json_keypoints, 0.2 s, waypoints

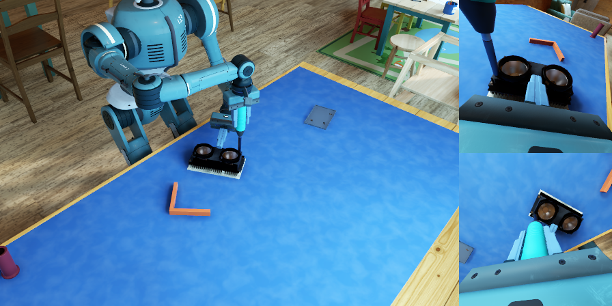R 465 9 193, 1 0 -100, -37 -93 0, 34. L 394 -19 67, 45 -80 -39, -87 -49 -1, 0. Base. Camera 1230 -883 1056, -51 56 -65, 73 68 2
{"right": {"points": [463.8, 9.4, 312.6, 475.0, 33.9, 192.6, 455.2, -15.9, 192.6]}, "left": {"points": [340.0, 77.2, 113.7, 385.3, -24.0, 66.7, 402.8, -14.3, 66.8]}, "base": [0.0, 0.0, 0.000]}

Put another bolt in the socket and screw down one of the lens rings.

{"right": {"points": [465.8, 10.3, 307.7, 470.6, 19.1, 187.7, 463.2, 0.5, 187.7]}, "left": {"points": [340.6, 77.0, 109.2, 385.2, -23.5, 60.0, 402.6, -13.7, 60.0]}, "base": [0.0, -0.2, 0.000]}
